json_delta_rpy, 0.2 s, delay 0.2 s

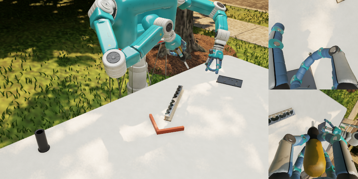R 309 11 261, 1 65 -76, 50 66 56, 26, tips 0 -19 123, 20 0 122, 0 21 123, -19 0 123. L 378 253 96, 12 -42 -90, -66 -71 24, 0, tips 0 5 111, 77 0 121, 0 -6 111, -77 0 121. Base. Camera 1002 -911 734, -64 56 -53, 66 75 0

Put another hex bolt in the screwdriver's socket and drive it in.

{"right": {"position": {"x": 2.1, "y": 1.6, "z": -2.5}, "rotation": {"roll": 2.9, "pitch": 1.4, "yaw": -1.2}, "grip": 0.09}, "left": {"position": {"x": -12.2, "y": -24.2, "z": 1.5}, "rotation": {"roll": -2.7, "pitch": -7.8, "yaw": -8.4}}}
